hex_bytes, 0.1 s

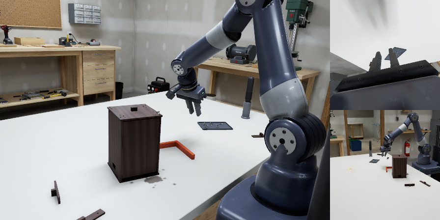R 138 311 1035, 30 88 36, -75 -1 66, 24. Base. Camera 436, 2 29 96, 100 -6 0

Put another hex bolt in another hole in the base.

7698328E87D972D7B4C82800800800
